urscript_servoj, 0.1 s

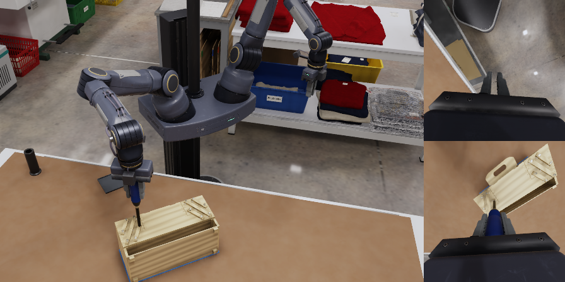R joints 62 49 71 65 -66 92 35, 491 -510 301, -1 0 -100, 62 79 0, 30. L joints -8 3 -23 116 -21 58 11, 345 329 313, 0 -1 -100, -26 97 -1, 11. Torso joints 593. Base. Camera 1339 -798 1186, -66 43 -62, 54 84 2
servoj([1.0855, 0.8566, 1.2448, 1.1389, -1.1497, 1.6107, 0.6026]) # right
rq_move(186) # right
servoj([-0.1383, 0.0551, -0.3978, 2.0257, -0.3697, 1.0064, 0.1958]) # left
rq_move(229) # left
set_torso([0.593])
set_base([0.000, 0.000, 0.0000])

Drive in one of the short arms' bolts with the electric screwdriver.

servoj([1.0864, 0.8600, 1.2459, 1.1363, -1.1460, 1.6090, 0.6000]) # right
rq_move(254) # right
set_base([0.000, 0.000, 0.0001])
